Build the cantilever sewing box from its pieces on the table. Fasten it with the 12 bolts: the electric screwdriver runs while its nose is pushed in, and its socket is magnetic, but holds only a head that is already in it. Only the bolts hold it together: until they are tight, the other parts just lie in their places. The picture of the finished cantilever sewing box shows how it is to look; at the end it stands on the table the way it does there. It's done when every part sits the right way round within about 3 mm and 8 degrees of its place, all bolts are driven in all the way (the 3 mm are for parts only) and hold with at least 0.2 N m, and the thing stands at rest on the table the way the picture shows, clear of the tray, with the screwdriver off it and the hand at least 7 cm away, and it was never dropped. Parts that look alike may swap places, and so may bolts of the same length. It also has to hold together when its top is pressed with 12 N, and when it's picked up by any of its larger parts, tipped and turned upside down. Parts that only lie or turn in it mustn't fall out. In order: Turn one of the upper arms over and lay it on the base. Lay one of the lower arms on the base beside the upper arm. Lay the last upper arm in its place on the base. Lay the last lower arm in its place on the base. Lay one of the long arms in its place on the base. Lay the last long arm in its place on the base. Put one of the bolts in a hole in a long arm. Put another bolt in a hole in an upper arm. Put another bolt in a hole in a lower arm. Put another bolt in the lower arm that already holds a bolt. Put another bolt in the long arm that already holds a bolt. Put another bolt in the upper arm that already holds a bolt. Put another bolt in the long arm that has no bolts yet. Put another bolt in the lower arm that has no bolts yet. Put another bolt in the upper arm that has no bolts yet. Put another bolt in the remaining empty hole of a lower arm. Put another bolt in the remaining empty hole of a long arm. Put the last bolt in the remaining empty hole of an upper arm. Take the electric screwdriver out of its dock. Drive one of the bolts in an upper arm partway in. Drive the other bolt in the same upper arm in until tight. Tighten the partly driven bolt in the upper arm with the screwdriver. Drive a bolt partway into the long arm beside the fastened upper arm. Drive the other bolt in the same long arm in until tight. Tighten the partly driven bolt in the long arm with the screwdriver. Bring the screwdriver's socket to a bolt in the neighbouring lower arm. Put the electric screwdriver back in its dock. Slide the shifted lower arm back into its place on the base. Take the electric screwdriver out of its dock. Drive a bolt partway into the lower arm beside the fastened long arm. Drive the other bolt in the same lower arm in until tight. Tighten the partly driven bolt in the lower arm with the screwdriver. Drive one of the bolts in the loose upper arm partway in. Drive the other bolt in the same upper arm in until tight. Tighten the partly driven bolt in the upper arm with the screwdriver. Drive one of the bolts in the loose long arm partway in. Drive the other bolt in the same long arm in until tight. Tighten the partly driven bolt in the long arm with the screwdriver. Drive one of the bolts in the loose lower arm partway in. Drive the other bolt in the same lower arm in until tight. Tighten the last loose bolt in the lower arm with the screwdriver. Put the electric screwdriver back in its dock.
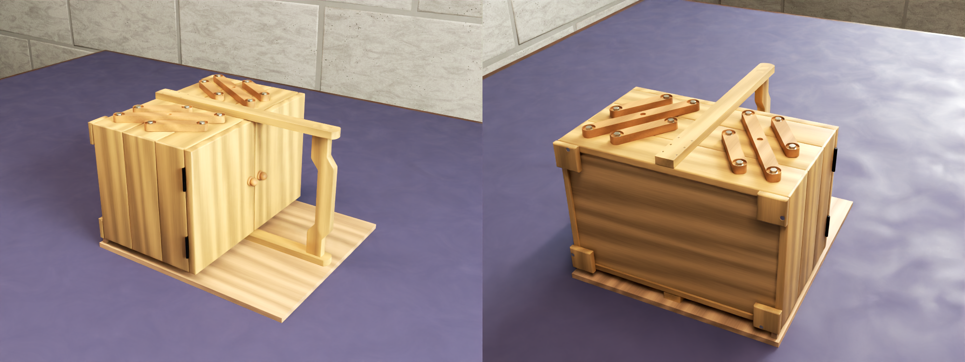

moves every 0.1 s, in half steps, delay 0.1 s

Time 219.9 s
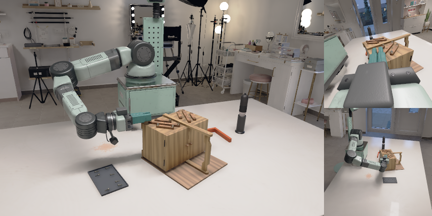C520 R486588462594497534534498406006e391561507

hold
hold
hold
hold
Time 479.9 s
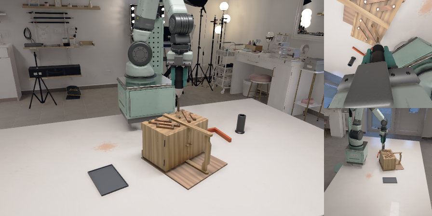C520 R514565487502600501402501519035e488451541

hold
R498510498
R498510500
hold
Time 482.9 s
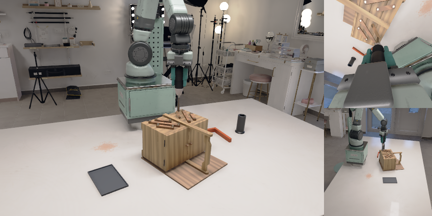C520 R515565487501600500402501519035e487451541

R495508497
R497508497
R499508496
R500508498
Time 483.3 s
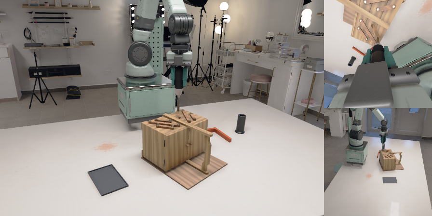C520 R514565487502600501402502519035e488451541

hold
R498508500
hold
hold
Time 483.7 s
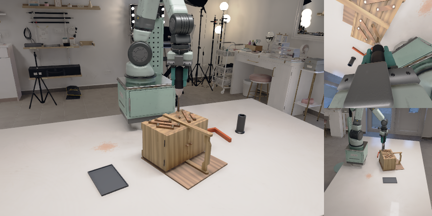C520 R515565487501600501402501519035e489451541

hold
hold
hold
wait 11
R498500500
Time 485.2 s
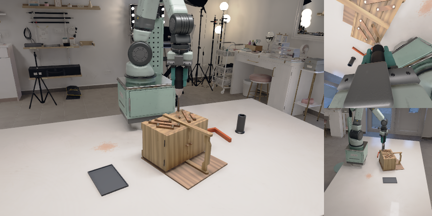C520 R515565487501600501402501519035e488451541

R498492500
R498484498
R496480493
R499482486
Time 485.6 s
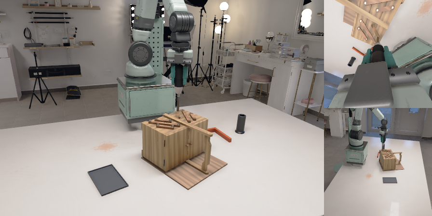C520 R514562486500600500402500519035e486451541

R499492486
R500498490
hold
hold
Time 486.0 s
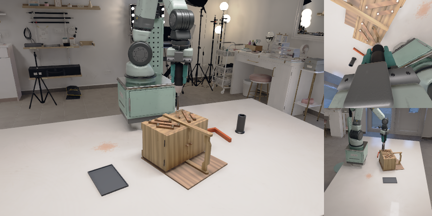C520 R514561484500600500402500519035e486451541

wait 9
R500498502
R499498506
R500500508
R500504508
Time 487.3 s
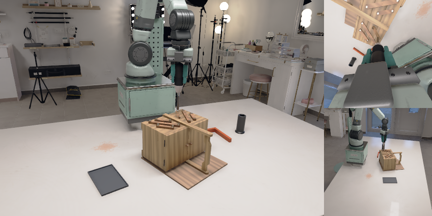C520 R514561485500600500402500519035e485451541

R500506508
R500506508
R499506504
R500504502
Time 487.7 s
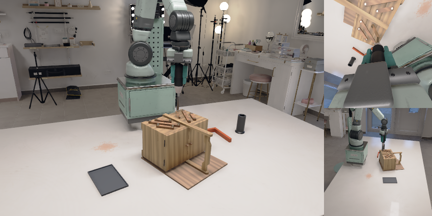C520 R514562486500600500402500519035e485450541

R500504500
R500504500
hold
R500502502
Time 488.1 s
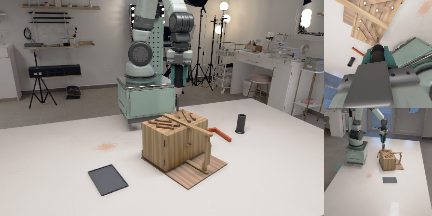C520 R514563487500600500402500519035e486451541

R502502502
R505502503
hold
R502506502
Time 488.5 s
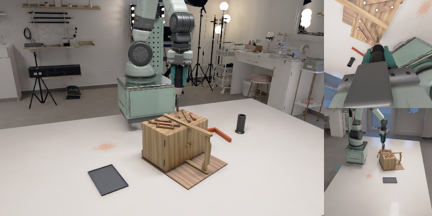C520 R514564487499600500402499519035e487451542

R502510502
R502510502
R502508502
R500508502
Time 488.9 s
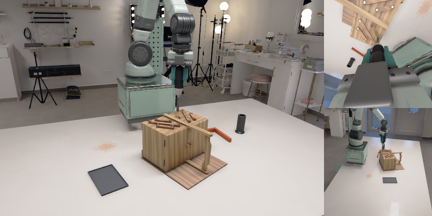C520 R514565487499600500402499519035e488451542

hold
R502508502
hold
hold
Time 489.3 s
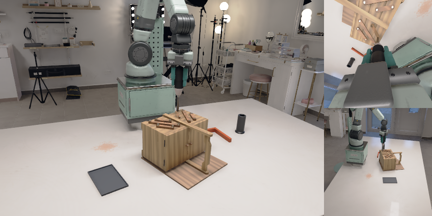C520 R514565487499600500402499519035e489451542

hold
hold
hold
hold
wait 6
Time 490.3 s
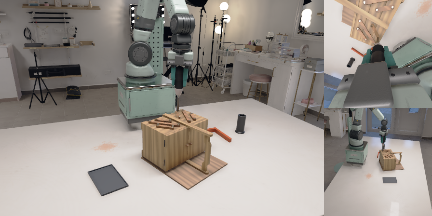C520 R514565487499600500402499519035e489451542

R500506502
R500502500
R502498500
R502496500
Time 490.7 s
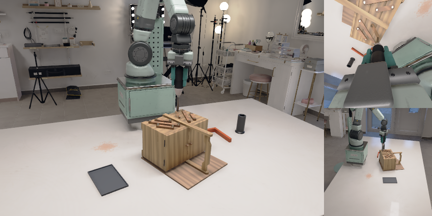C520 R514564487499600500402499519035e488451541

R504496499
R504498501
R506500501
R504500501
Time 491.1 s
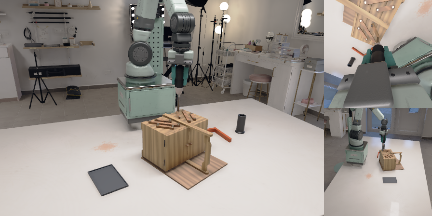C520 R515564487500600500402500519035e487451542

hold
R502506502
R500510500
R500512500
